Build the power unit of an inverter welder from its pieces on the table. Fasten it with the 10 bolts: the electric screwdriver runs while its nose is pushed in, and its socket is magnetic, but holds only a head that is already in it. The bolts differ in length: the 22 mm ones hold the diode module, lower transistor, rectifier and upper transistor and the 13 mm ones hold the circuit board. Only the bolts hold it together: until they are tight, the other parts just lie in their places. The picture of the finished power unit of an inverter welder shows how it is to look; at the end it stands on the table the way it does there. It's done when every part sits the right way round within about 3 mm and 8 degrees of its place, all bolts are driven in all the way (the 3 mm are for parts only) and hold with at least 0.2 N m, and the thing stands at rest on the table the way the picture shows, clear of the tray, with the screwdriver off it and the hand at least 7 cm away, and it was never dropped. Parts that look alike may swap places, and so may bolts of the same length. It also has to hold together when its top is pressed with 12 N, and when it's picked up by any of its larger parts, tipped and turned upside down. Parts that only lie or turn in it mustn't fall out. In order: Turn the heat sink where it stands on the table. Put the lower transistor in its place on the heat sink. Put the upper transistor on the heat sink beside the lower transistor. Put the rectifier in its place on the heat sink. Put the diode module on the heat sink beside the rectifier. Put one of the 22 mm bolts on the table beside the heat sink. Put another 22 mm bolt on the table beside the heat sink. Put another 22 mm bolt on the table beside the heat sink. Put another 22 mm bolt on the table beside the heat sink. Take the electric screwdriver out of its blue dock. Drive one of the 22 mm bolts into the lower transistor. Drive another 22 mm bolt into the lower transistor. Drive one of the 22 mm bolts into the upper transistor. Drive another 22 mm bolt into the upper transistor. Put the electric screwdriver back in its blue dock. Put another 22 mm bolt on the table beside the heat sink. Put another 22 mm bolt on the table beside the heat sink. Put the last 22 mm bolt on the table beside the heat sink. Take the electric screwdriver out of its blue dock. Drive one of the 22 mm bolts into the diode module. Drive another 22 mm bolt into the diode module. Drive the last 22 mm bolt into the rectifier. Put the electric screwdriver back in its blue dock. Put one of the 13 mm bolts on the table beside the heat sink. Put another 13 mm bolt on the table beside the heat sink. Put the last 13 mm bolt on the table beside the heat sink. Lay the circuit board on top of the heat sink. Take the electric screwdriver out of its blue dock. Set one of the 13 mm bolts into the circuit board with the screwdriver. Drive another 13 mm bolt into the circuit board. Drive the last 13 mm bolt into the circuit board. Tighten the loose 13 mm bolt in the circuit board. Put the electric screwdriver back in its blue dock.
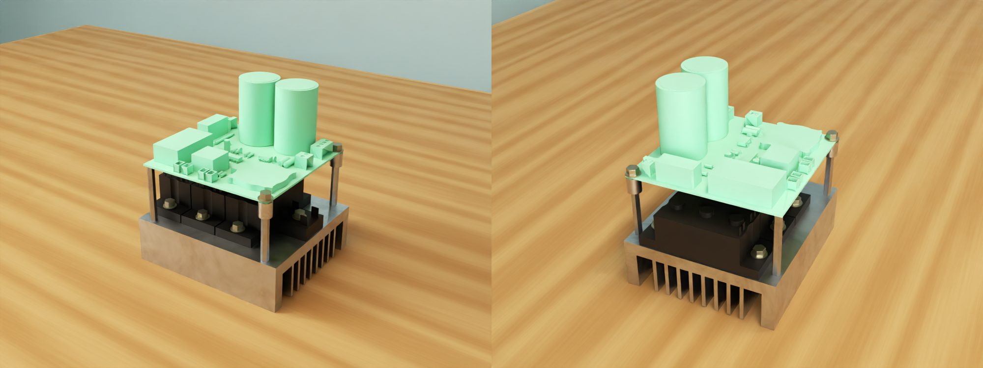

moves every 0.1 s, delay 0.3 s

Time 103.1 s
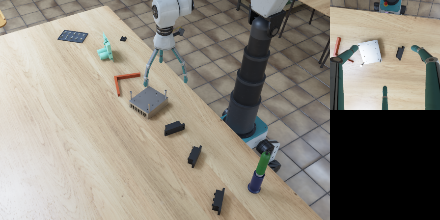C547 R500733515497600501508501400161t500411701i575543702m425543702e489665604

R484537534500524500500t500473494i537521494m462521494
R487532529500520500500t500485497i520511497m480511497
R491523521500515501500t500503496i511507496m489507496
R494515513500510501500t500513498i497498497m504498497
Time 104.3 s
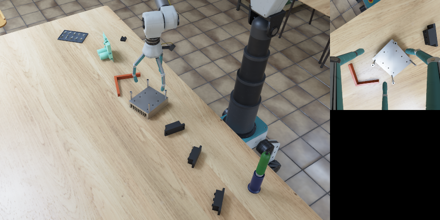C547 R489759537497600502454501411139t500424700i565538700m434538700e493676627

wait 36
R501500500
R501503500
R501508500
R500517500
R500525501500501500500
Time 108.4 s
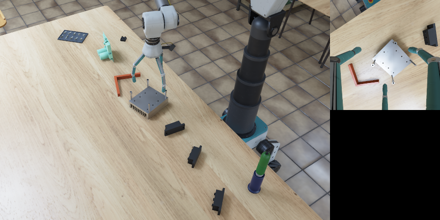C547 R489759537497600502454501411150t500418700i570541700m430541700e493676627

R500532501
R500534501e505511498
R500534500
R501532500
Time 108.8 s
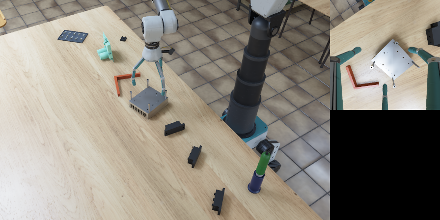C547 R489765537497600502454501411150t500418700i570541700m430541700e494678627

R502528500
R501522500
R501515500
R501509500
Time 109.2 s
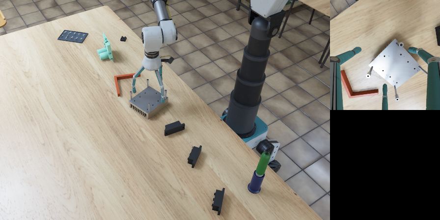C547 R489777538497600503453501412150t500418700i570541700m430541700e496682626

R501504500
hold
hold
hold
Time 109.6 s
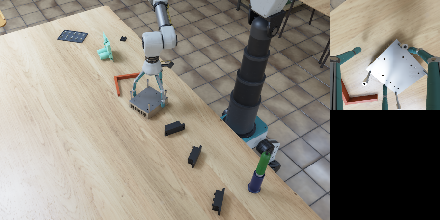C547 R489782538497600502453501412150t500418700i570541700m430541700e497685625

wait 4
R501499500500498500500
R500499500500495500500
R498499501500492501500
R497498501500488501500
R496498501500484500500
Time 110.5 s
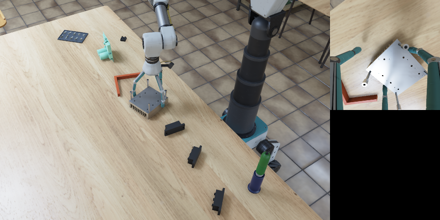C547 R489782538497600502454501411150t500418700i570541700m430541700e497685625

R495498501500481500500
R494499501500480500500
R494499501500479500500i499499500
R495499500500479500500m502503499
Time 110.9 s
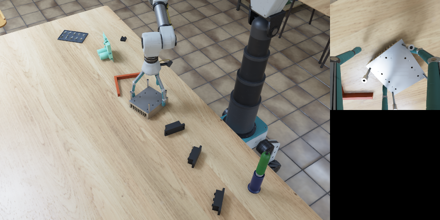C547 R487782538496600502468501405151t500418700i571541700m429540700e497684625

R494499500500478500500i496496501
R494499499500478500500i493493502e495491497
R494498499500477500500i491491502m505507500
R495498498500477501500i490489503
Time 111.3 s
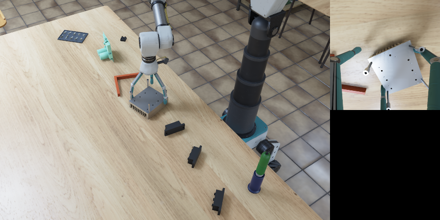C547 R484782539496600501490501400157t500418700i576547698m425535699e496682625

R495498498500477501500i489488503m507508501
R495498498500477500500i488487503m508509501
R494499498500477500500i487487503m509509501
R494499497500477500500i486486504m510510501
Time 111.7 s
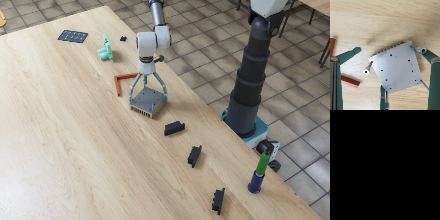C547 R482782538496600500514501401158t500418700i577547697m424535698e494679624

R495499497500477501500i485486504m512510501
R495499497500476501500i483486504m513511501
R495499496500476500500i482487504m514511501
R495499496500476500500i481487504m515510501
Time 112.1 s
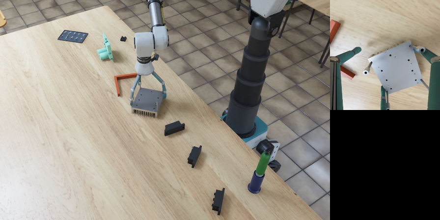C547 R479782537497600499537500407158t500418700i577544698m423538699e493678622

R496499495500477500500i479486505m516509502
R497499495500479501500i478487505m517508502
R498499496500482501500i477487504m518507502
R499499497500486501500i476487504m519506502
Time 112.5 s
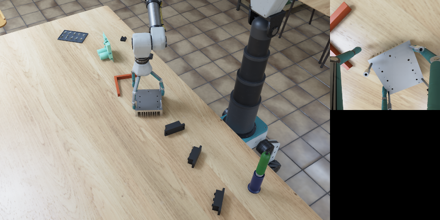C547 R477782536497600498559500419159t500418700i577542698m424542698e492676621

R499498498500489500500i475487504m520506502e498495497
Ri474487504m521505503
Ri474487504m522504503
Ri473488504m523502503
